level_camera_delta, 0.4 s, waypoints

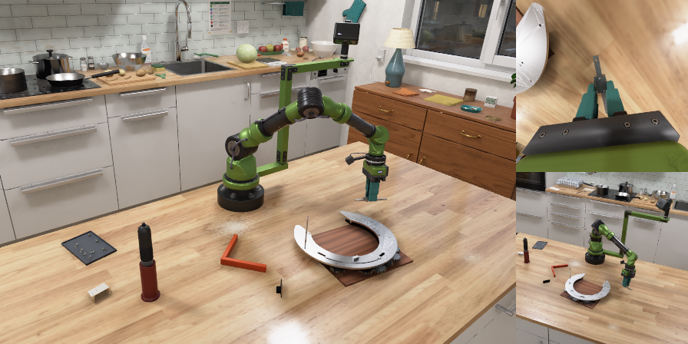R 421 694 1320, 1 100 -10, -12 10 99, 20. Camera 747, 1 42 91, 100 -3 0

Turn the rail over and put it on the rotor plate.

R494477438504544500480
